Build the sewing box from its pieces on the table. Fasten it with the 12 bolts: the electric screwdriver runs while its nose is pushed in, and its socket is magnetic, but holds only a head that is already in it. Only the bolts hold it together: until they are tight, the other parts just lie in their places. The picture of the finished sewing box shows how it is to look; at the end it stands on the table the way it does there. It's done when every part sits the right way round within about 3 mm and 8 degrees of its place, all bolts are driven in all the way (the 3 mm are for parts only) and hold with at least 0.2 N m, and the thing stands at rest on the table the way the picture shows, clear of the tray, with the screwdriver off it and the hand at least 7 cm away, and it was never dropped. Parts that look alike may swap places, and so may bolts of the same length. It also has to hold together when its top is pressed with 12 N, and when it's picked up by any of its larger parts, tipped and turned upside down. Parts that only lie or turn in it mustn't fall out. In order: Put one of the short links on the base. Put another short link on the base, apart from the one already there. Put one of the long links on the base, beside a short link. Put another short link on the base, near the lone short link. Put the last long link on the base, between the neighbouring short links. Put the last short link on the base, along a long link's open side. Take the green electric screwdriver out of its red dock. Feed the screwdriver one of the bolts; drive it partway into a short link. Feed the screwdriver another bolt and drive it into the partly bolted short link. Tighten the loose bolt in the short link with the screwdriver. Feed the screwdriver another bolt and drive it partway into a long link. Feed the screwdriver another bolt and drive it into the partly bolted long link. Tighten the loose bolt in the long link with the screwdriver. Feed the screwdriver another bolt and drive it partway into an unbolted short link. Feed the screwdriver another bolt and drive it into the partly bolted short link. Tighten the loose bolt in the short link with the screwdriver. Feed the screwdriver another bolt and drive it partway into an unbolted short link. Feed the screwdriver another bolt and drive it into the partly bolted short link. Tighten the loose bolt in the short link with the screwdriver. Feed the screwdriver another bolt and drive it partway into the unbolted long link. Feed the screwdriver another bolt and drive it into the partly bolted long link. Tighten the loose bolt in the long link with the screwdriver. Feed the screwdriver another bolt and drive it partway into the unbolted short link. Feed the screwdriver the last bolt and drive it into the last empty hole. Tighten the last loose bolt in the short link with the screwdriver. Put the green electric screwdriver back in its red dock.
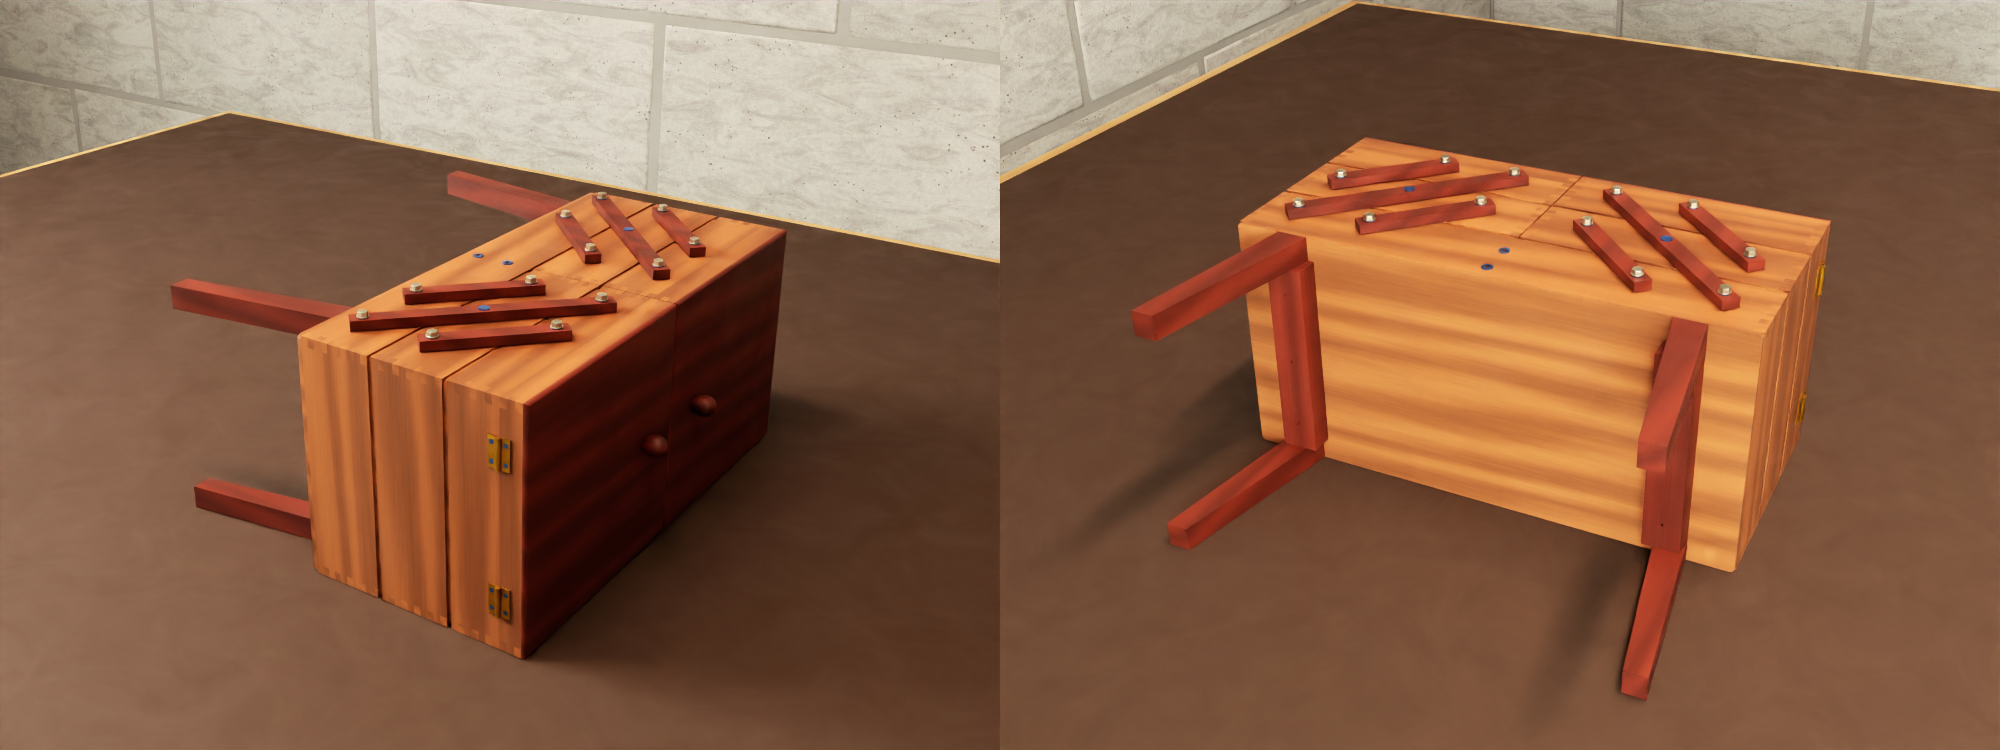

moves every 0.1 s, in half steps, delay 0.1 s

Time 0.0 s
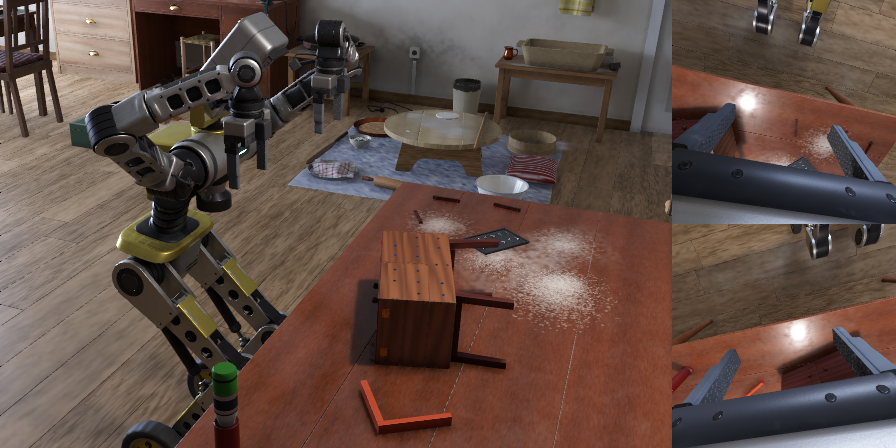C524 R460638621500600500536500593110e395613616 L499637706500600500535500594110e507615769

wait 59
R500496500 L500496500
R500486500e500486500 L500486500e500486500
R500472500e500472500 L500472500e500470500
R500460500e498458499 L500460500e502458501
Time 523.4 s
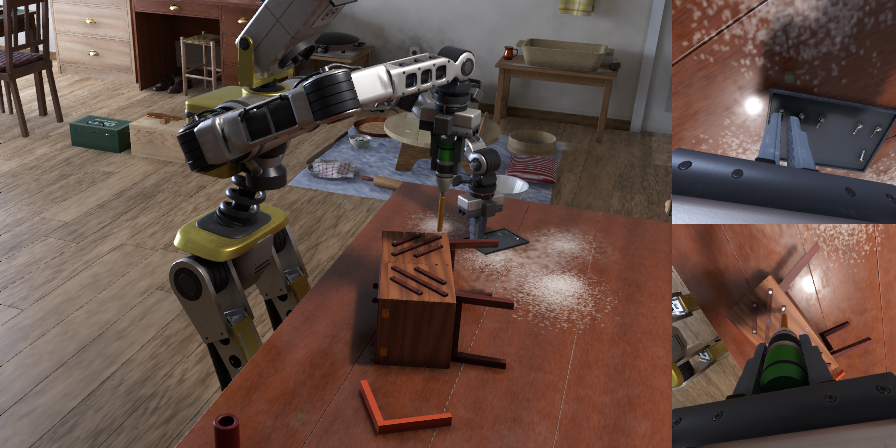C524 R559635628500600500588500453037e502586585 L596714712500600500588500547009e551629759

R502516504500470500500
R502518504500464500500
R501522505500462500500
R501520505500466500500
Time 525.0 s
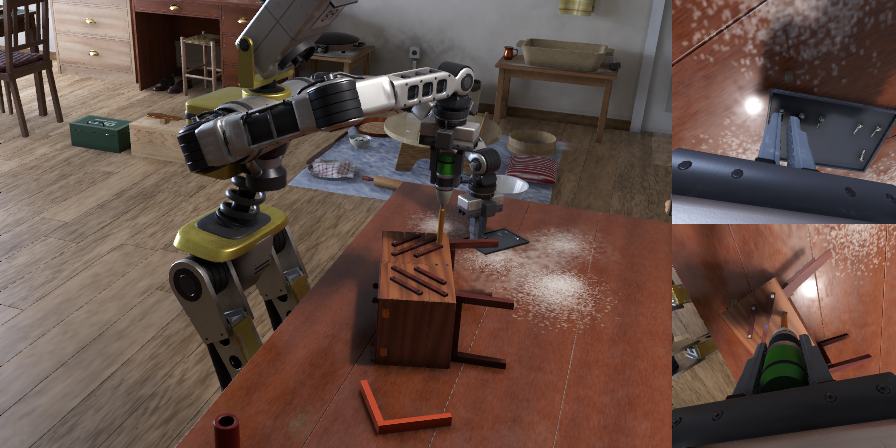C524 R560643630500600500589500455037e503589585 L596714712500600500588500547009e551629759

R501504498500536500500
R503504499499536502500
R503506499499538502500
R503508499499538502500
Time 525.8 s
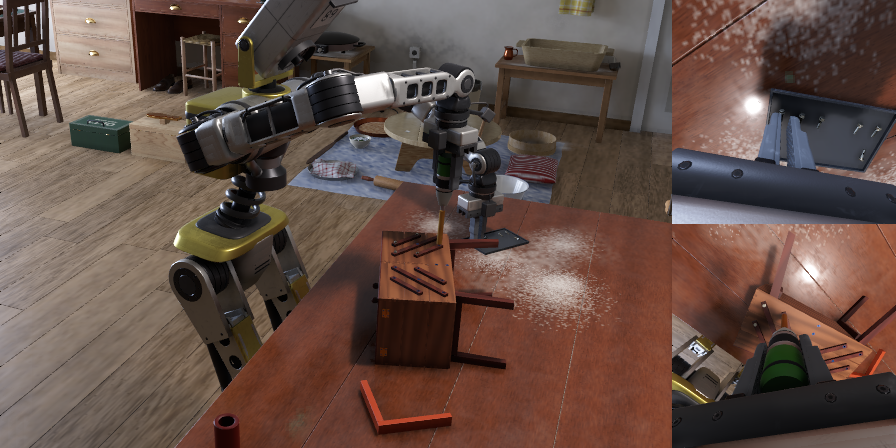C524 R560643629500600500558500419037e503587586 L596714712500600500588500547009e551629759

hold
hold
hold
hold
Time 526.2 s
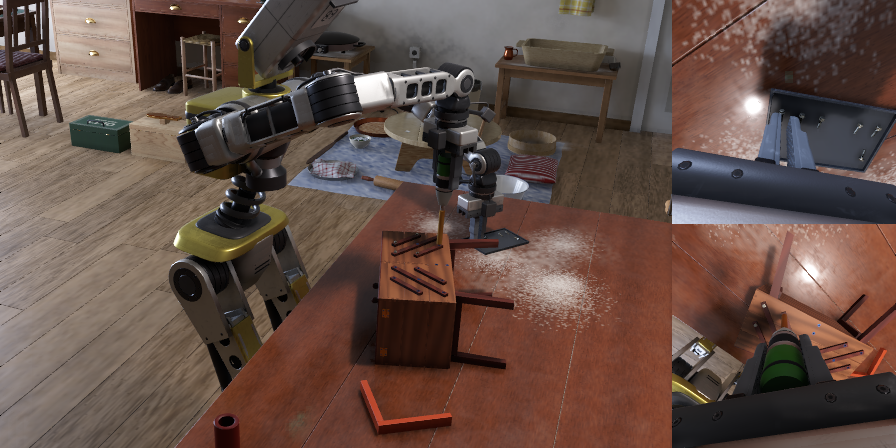C524 R560643629500600500558500419037e503587586 L596714712500600500588500547009e551629759

hold
hold
R500504500
R499508502
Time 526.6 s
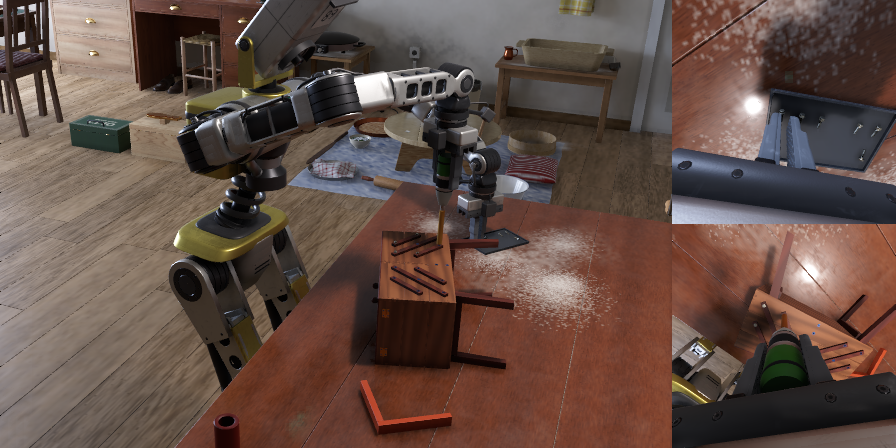C524 R560643629500600500559500419037e503587586 L596714712500600500588500547009e551629759

R499514502
R500516500
R500514500
hold
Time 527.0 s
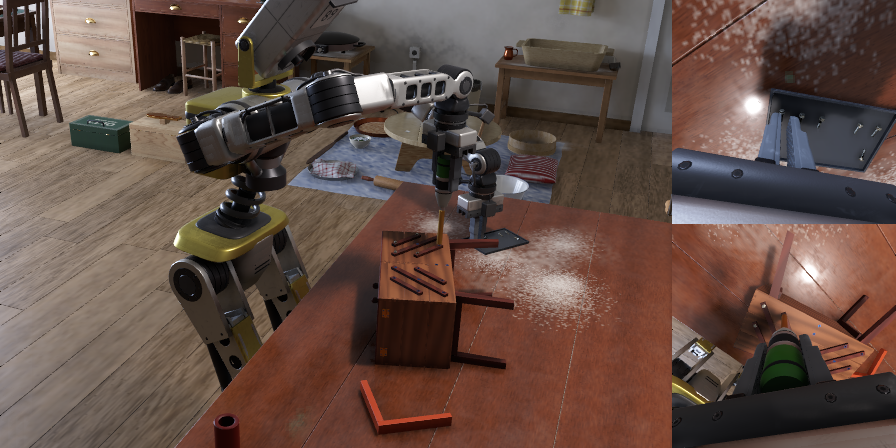C524 R560644629501600500559500419037e503588586 L596714712500600500588500547009e551629759

hold
hold
hold
hold
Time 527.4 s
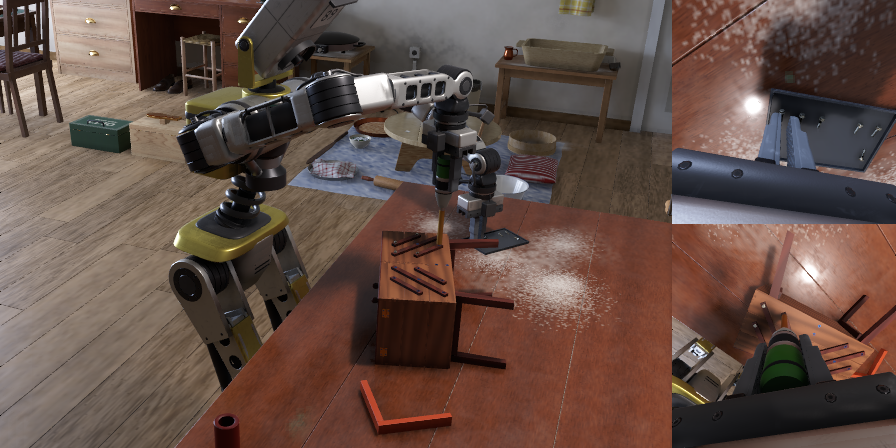C524 R560644629501600500559500419037e503588586 L596714712500600500588500547009e551629759

R500512500
hold
hold
R497510501
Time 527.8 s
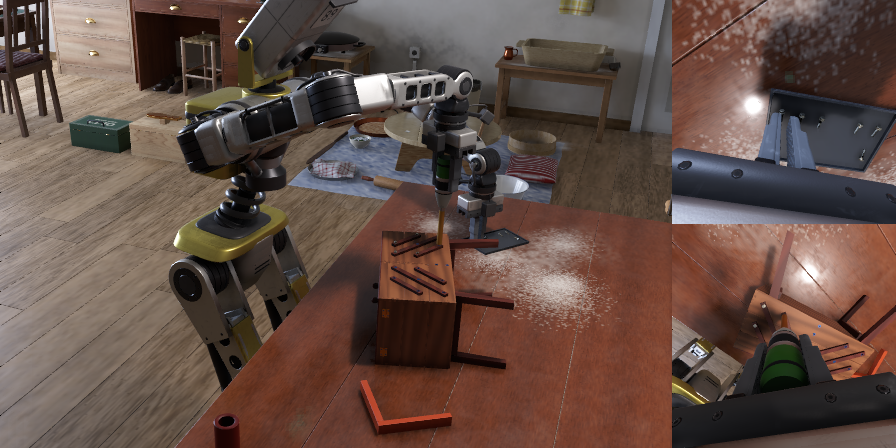C524 R560644629501600500559500419037e503588586 L596714712500600500588500547009e551629759

hold
hold
R500510500
hold
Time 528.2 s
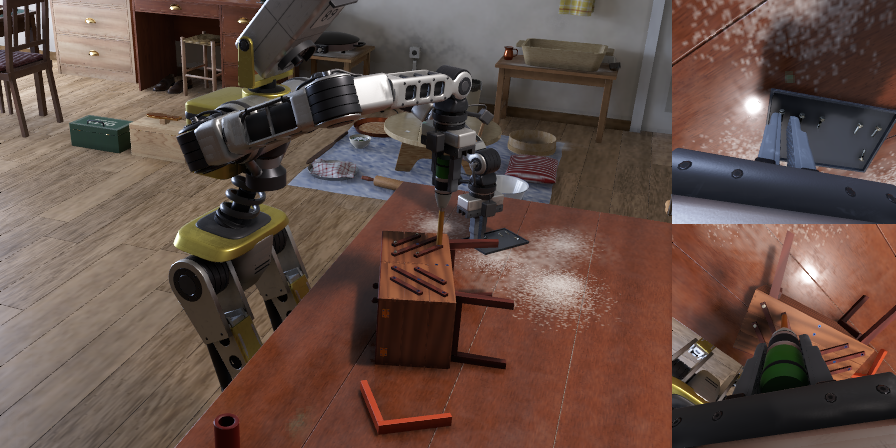C524 R560644629501600500559499419037e503588585 L596714712500600500588500547009e551629759

R500510500
R500510500
hold
R500510500
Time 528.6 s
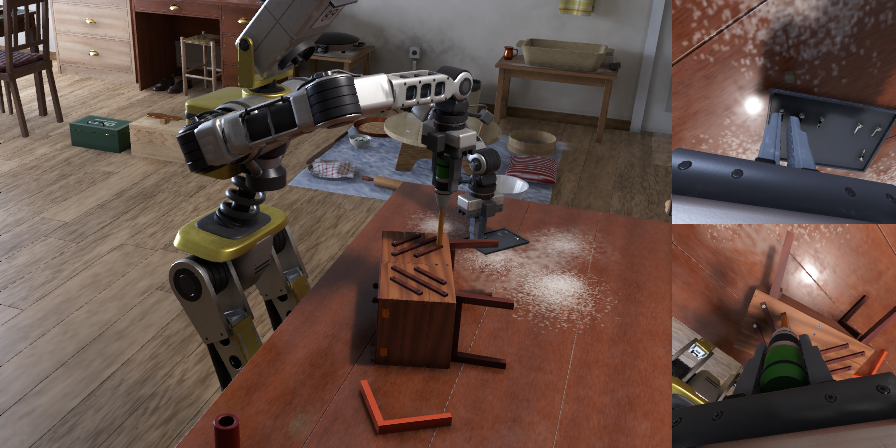C524 R560644629501600500559500419037e503588585 L596714712500600500588500547009e551629759

hold
hold
R500510500
hold
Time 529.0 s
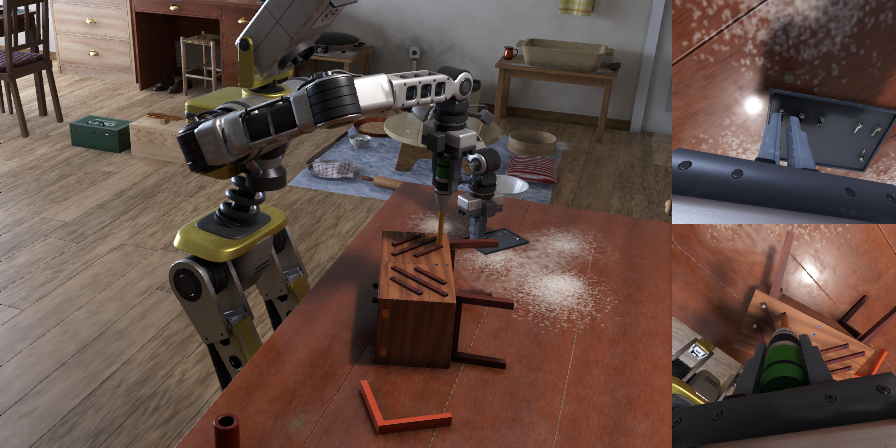C524 R560645629501600500559500419037e503588585 L596714712500600500588500547009e551629759

hold
R500510500
hold
hold
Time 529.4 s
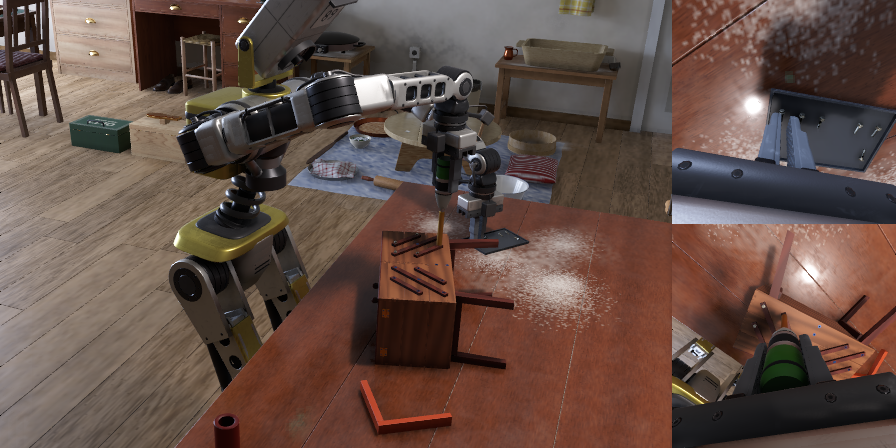C524 R560645629501600500559500420037e503588585 L596714711500600500588500547009e551629759

R500510500
hold
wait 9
R500506500
R500500500
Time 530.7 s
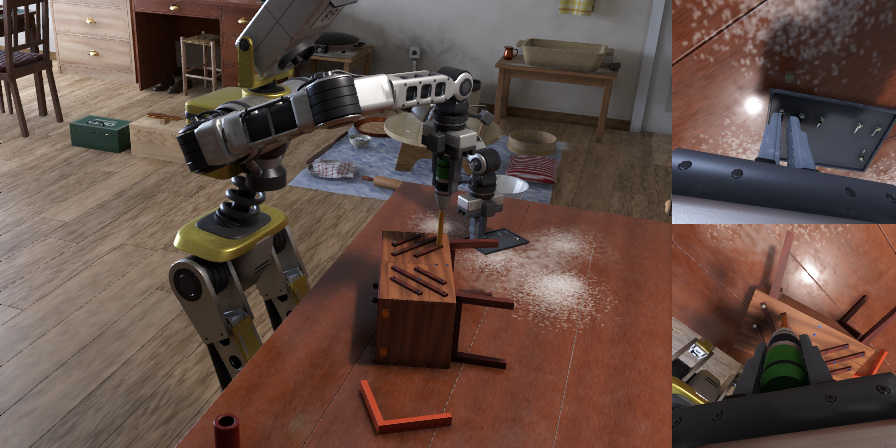C524 R560645629501600500559500419037e503588585 L596714711500600500588500547009e551629759

R500498500499494502500
R500502500499488502500
R500496500501490503500
R500486500
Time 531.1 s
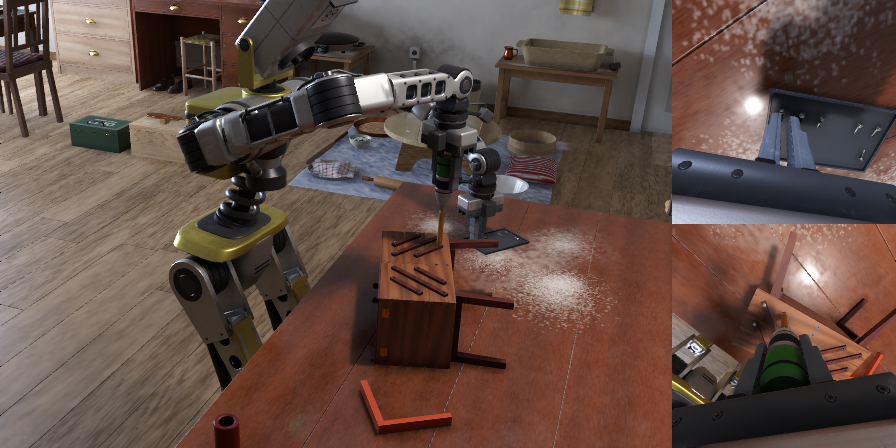C524 R560644629500600500563500422037e503588585 L596714712500600500588500547009e551629759

R498484499499498502500
hold
hold
hold
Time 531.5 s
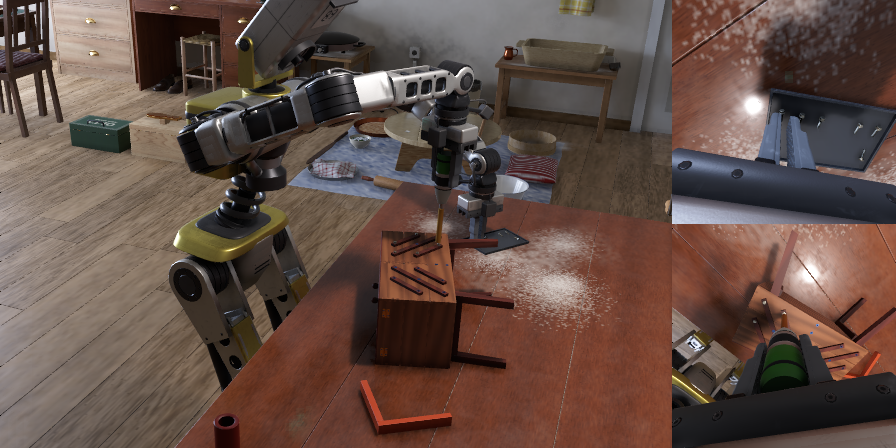C524 R560642629499600500564500423037e503587586 L596714712500600500588500547009e551629759

hold
R502498501
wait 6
R502500501500504500500
R502504501500510500500
R499506502500512500500
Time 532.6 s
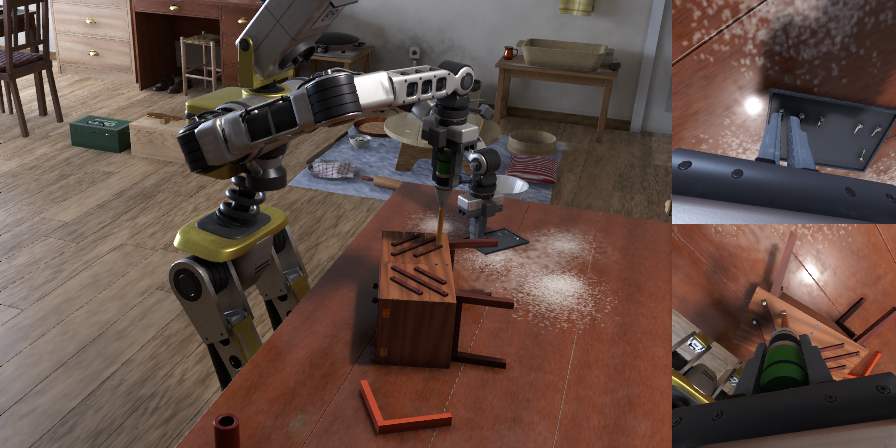C524 R560642629500600500561500421037e503587586 L596714711500600500588500547009e551629759

R499508502
hold
R500504500
R502506501
hold
